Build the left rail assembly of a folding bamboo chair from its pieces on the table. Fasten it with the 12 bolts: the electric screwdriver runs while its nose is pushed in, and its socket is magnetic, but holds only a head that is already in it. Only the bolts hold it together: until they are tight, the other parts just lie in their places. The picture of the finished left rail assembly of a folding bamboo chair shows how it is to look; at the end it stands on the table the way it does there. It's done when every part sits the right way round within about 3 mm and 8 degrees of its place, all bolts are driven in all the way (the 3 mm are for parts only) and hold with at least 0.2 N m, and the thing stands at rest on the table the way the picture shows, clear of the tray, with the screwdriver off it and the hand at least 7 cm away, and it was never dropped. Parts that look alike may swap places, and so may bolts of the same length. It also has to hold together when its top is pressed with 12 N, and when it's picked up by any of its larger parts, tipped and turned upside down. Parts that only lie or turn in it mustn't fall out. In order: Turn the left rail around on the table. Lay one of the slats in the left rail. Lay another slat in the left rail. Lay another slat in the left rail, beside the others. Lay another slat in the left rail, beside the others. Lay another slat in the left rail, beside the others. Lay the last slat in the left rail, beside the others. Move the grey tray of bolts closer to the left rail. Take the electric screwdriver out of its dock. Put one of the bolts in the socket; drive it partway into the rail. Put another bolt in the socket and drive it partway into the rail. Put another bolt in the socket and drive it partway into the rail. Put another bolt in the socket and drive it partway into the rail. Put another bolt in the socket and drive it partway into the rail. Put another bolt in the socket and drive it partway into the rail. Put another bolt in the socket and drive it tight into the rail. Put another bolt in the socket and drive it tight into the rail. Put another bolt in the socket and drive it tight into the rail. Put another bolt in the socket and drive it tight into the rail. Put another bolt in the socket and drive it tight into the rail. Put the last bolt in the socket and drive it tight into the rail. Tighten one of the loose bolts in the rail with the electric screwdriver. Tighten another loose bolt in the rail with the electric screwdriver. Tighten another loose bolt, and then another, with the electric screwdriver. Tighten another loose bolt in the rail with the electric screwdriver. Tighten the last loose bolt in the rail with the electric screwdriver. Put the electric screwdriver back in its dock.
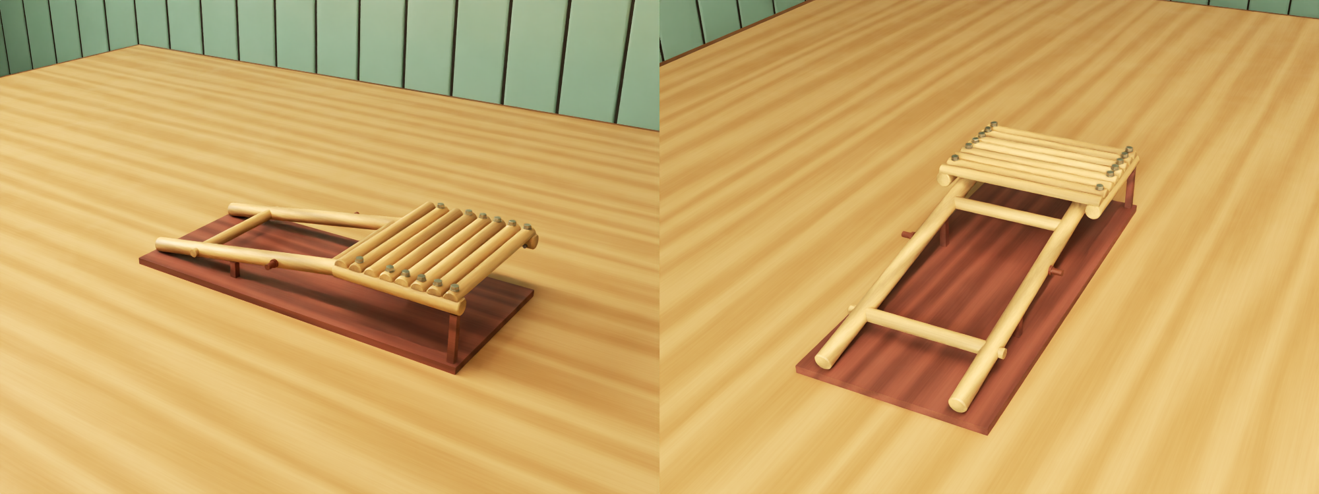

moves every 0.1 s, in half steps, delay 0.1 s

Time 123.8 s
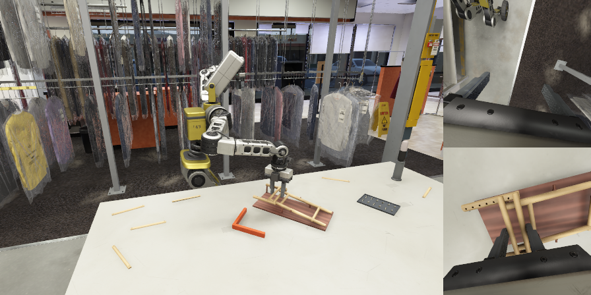C520 R562646488501600500582500442037e490582486 L537558739500600500474500597110e471529724

R498508500
R500498500
hold
hold
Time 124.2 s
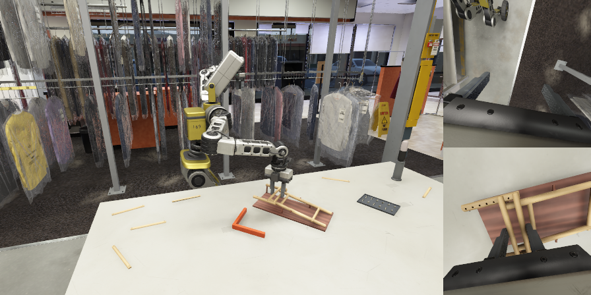C520 R562646488501600500582499443037e490582486 L537558739500600500474500597110e471529724

hold
hold
hold
hold
hold
hold
hold
R500500500500500500500
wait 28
R500498500500500500515
R498500500
hold
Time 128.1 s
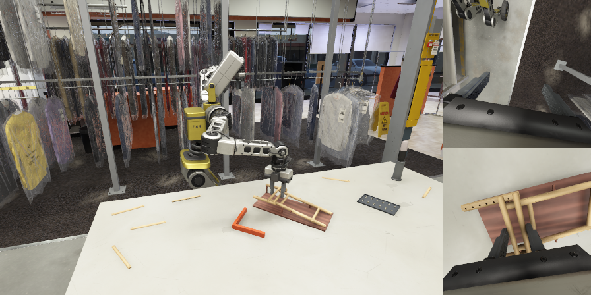C520 R562646488501600500582499442052e490582486 L537558738500600500474500597110e471529724

hold
hold
R500496500
R500492500
R500480500
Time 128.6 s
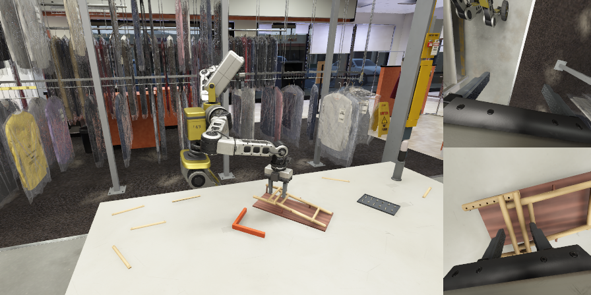C520 R562645488501600500582499442052e490582486 L537558738500600500474500597110e471529724

R500464500
R504452506500502502500
R508446512500504502518
R516452530500510500500
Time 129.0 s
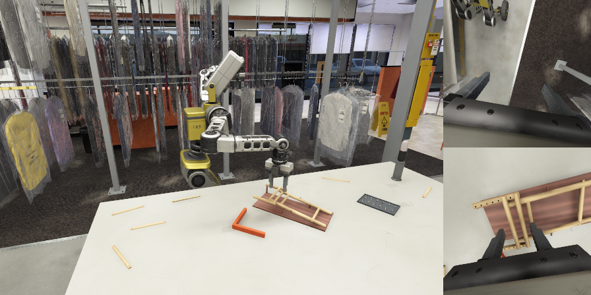C520 R563635489501600500581500441054e490581486 L537558739500600500474500597110e471529724

R526466550500518500500
R536484568500522500500e546502494
R540502580502528500500
R542512586502530500500
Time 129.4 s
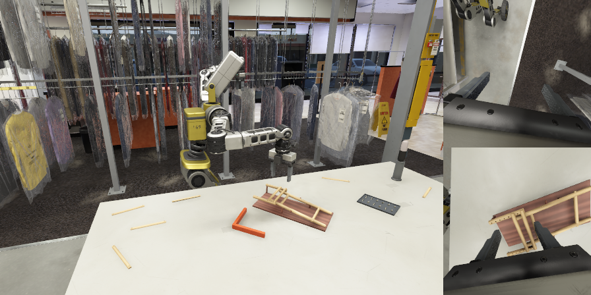C520 R569630501501600500572500431070e496580485 L536558739500600500474500597110e471529724

R544514588500530500500
R548514588500532500500
R550514590500532500500
R546512584502530500500
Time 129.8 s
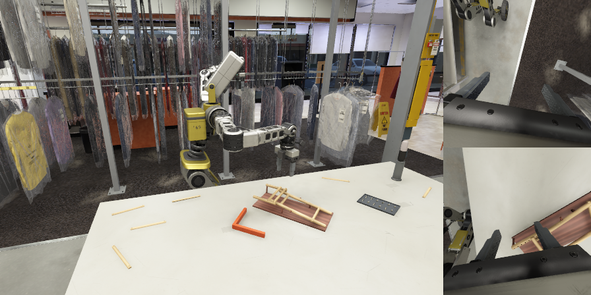C520 R580634523500600500551500414070e518578486 L537558738500600500474500597110e471530723

R536510572502526500500
R528506554500520500500
R520502536500512498500e536490512
R510500520500506498500
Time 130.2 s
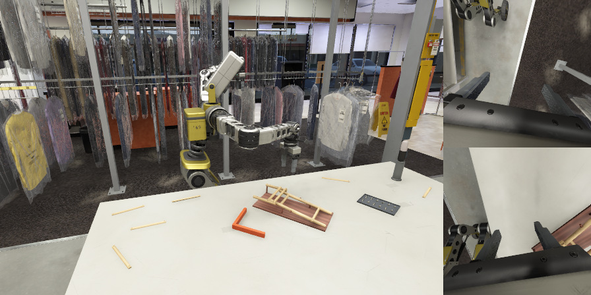C520 R586635536500600500537500407070e531577490 L537558739500600500474500597110e471529724

hold
hold
R500500498502500500500
hold
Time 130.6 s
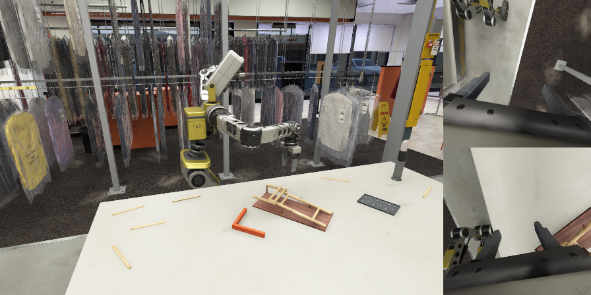C520 R587635537501600500536500407070e531577490 L537558739500600500474500597110e471529724

hold
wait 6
B499500500
B495500500
B488500500
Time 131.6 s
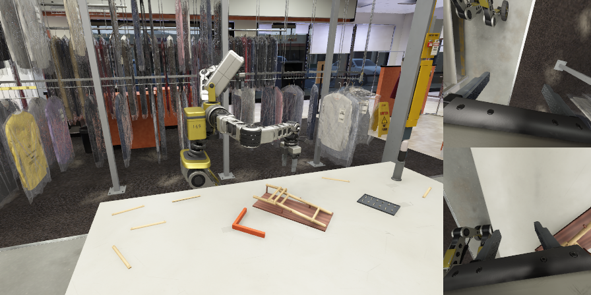C520 R586635537500600501536501407070e530577490 L536558738499600500474500597110e470529724

R500498500 B479500500
B471500500
B464500501
R500500502 B458500501
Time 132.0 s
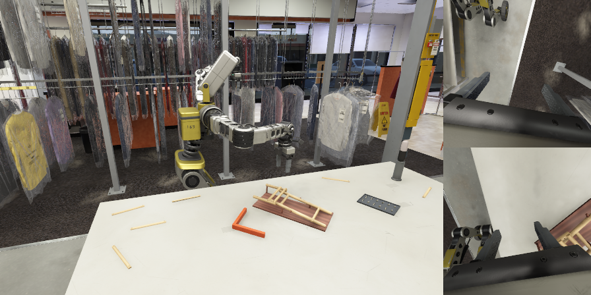C520 R575635534500600501536501407070e519577487 L524558735499600500474500597110e458529721

B452500501
R498500498 B446500500
B442500500
B438500501
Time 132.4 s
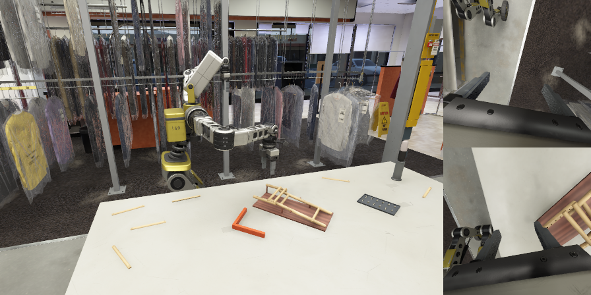C520 R552635528500600501536501407070e496577481 L501558730500600500474500597110e436529715

R500500502 L498500500 B435500501
B432500501
B431500501
B431500501
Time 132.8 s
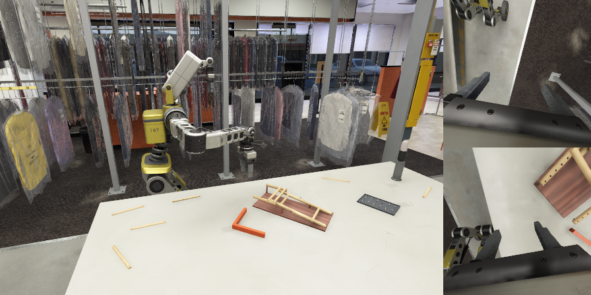C520 R523635521501600501537501407070e468577474 L471558722500600500474500596110e406529707

B431500501
B432500501
L502500500 B435500500
B438500500
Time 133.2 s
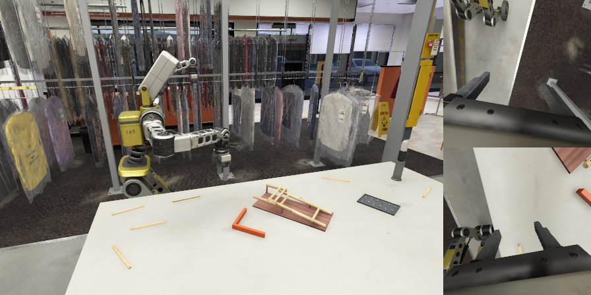C520 R497635514501600501537501407070e445577468 L445558715500600500473500596110e383529701

B442500501
L498500500 B446500501
B452500500
L502500500 B458500500
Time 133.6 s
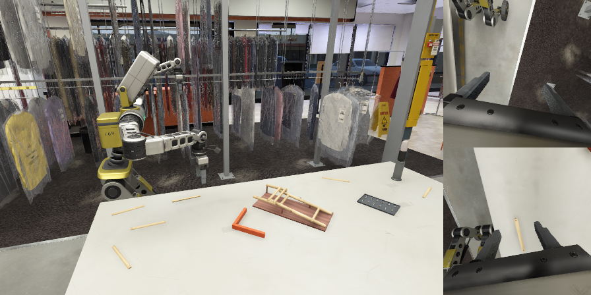C520 R473635508501600501537501407070e420577461 L420558709500600500473500596110e358529695

B465500501
R502500500 B472500501
B479500500
B487500500
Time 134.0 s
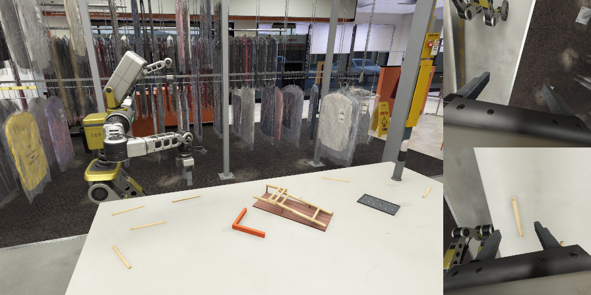C520 R458635504501600501537501407070e403577457 L405558705500600500473500596110e340529690

B494500500
hold
R500500500
hold
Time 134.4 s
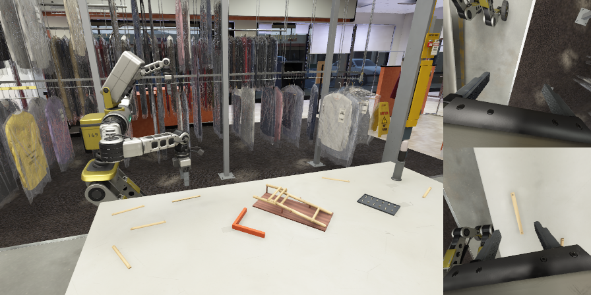C520 R456635504501600501537501407070e401577456 L404558705500600500473500596110e338529689

hold
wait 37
R500502500500500500460
R500512500500500500460
R502526500500500500460
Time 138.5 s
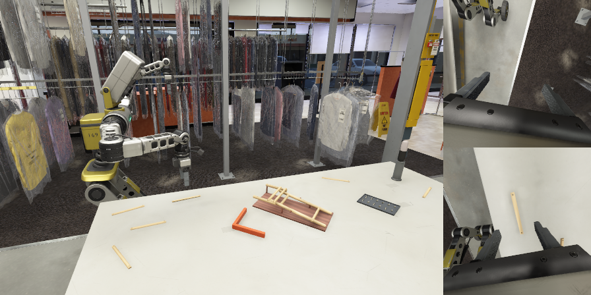C520 R456635504501600501537501407065e401577456 L404558705500600500473500596110e338529689

R502542500500500500485
R502556498
R502562498
R500560498
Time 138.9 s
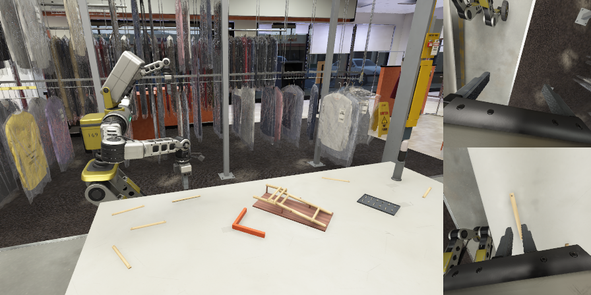C520 R457644504500600501537501407019e402578457 L404558705500600500473500596110e338529689

R500550498500502500500
R500538498
R500526500
R500514500
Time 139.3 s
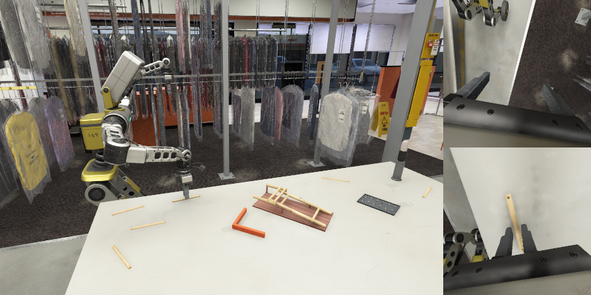C520 R457656503500600501536501407019e404579458 L404558705500600500473500596110e338529689

R500506500
hold
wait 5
R500502500
R500504500
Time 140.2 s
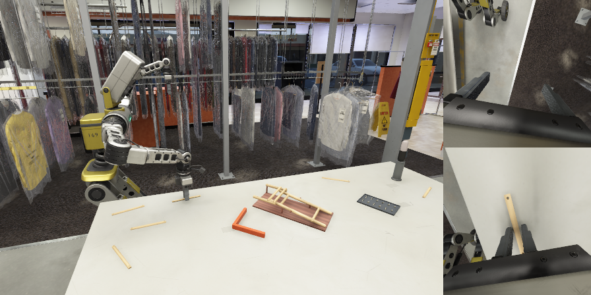C520 R457658503500600501536501407019e405580458 L404558705500600500473500596110e338529689

R500506500
R500506500
R500506500
R500508500
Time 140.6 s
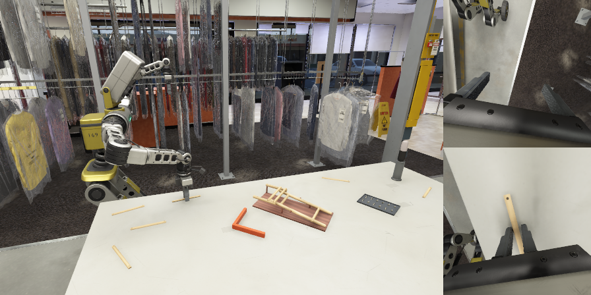C520 R457659503501600501536500407019e405580458 L404558705500600500473500596110e338529689

R500500500
hold
hold
hold
hold
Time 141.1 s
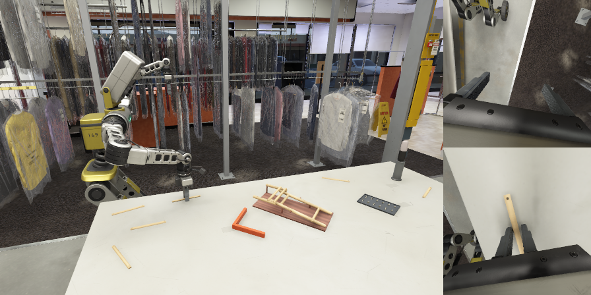C520 R457659503500600501536501407019e405580458 L404558705500600500473500596110e338529689

hold
R500500500500500500497
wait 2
R500500500500500500497
hold
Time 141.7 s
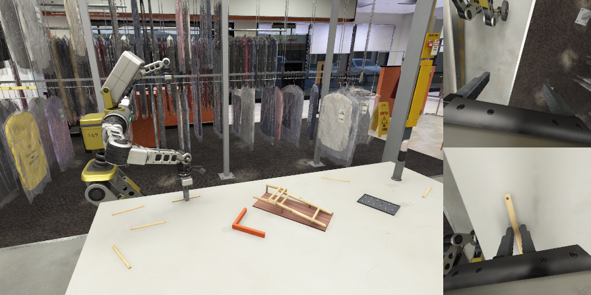C520 R457659503500600501536501407013e405580458 L404558705500600500473500596110e338529689

R500500500500500500497
hold
hold
hold
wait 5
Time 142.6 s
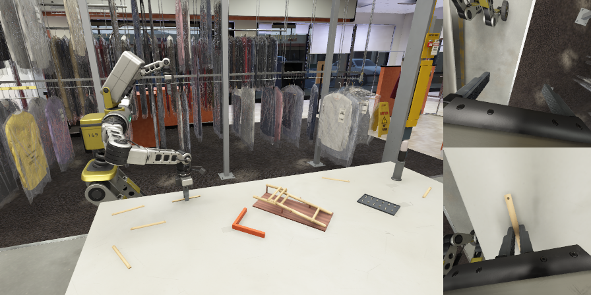C520 R457659503500600501536501407011e405580458 L404558705500600500473500596110e338529689

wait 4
R500500500500500500497
R500496500
R500488500
R500470500
R500452498
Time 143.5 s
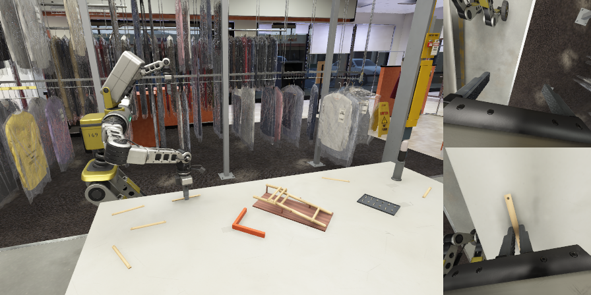C520 R457657503500600501536501407010e405580458 L404558705500600500473500596110e338529689

R502434496500498500500
R508424496
R520430492500494500500
R532444486500486502500
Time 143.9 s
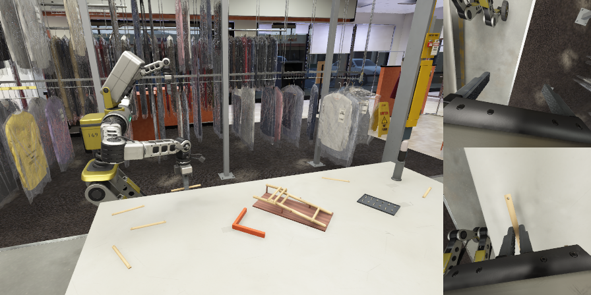C520 R458642502501600501538501407010e402578457 L404558705500600500473500596110e338529689

R552464480500478502500
R570482474500472500500
R582496468500468498500
R586504466498466500500
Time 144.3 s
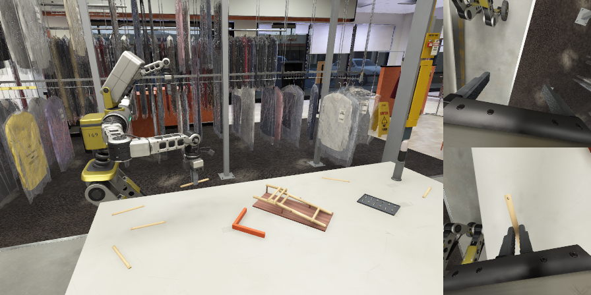C520 R473635496500600502557501418010e410577461 L404558705500600500473500596110e338529689

R588506464498464500500e556496538
R588506464500464498500
R578508468500468498500
R564510474498474498500
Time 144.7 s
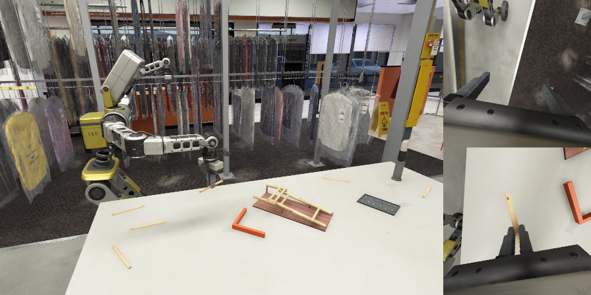C520 R492636489500600502576501435010e422577470 L404558705500600500473500596110e338528690

R546506480498482498500
R530504486498488498500
R516502494
hold
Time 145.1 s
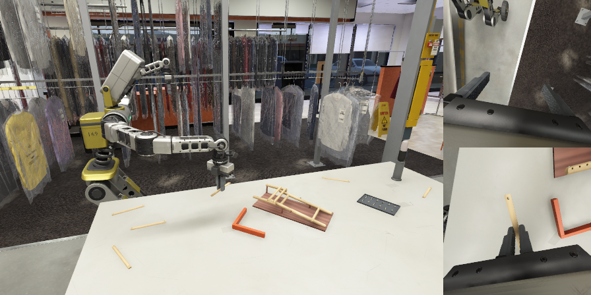C520 R499637486500600501582500443010e427578475 L404558705500600500473500596110e338528690

hold
hold
hold
B503500500
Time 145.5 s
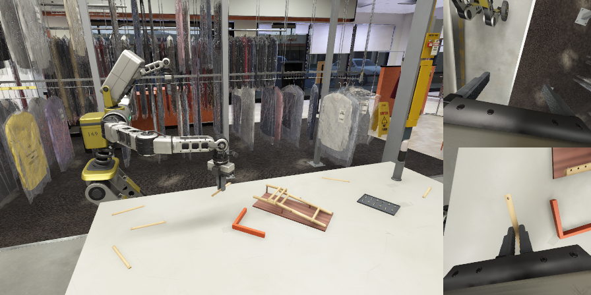C520 R499637486501600501582500443010e428578476 L404558705500600500473500596110e338528690

B512500500
B526500500
B540500500
B550500499
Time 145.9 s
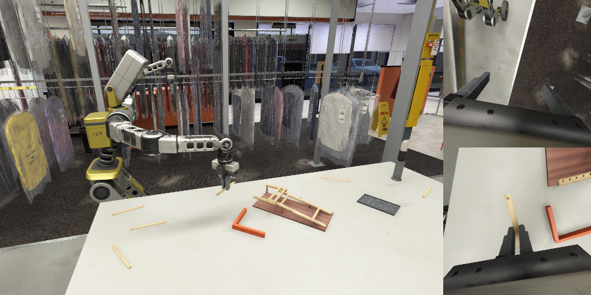C520 R509637489501600501582500443010e438578478 L414557707500600500473500596110e348528693

B556500499
B558500500
B557500500
B551500500
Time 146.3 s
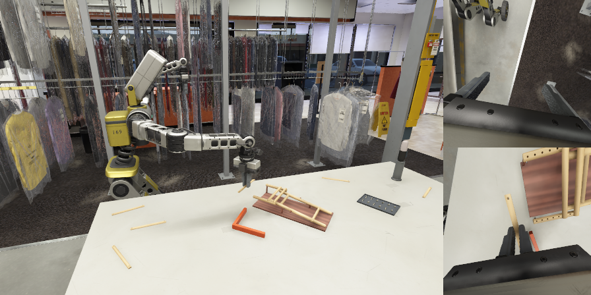C520 R531637495501600501582500443010e456578483 L436558713500600500473500596110e367528698

B542500499
B531500499
R498498498 B517500500
hold
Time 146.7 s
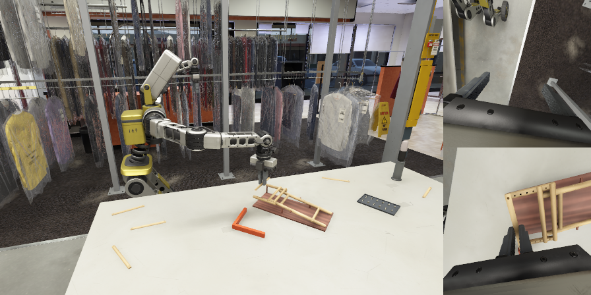C520 R548637499500600500582500443010e476578489 L454558718499600500473500596110e387528703

hold
hold
hold
hold
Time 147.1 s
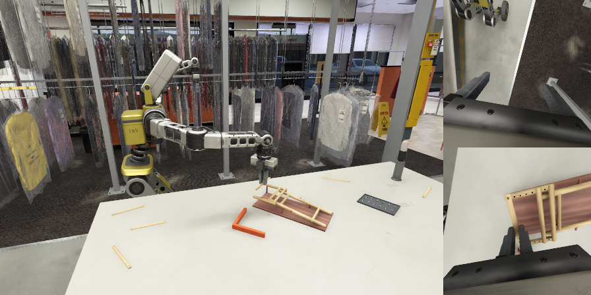C520 R547637499501600501582500443010e476578488 L452558717500600500473500596110e387528703

hold
hold
hold
R500500500500500500497
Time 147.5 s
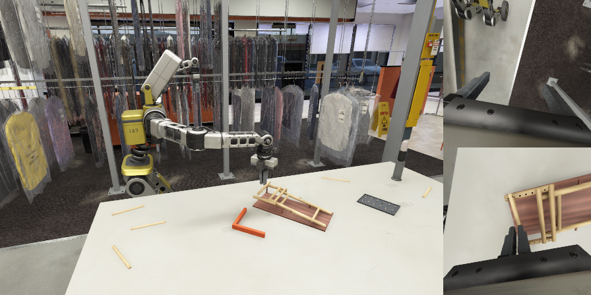C520 R548637499501600501582500443006e476578488 L453558717500600500473500596110e387528703

hold
hold
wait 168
R500500500500500500540
R492500504500504500540
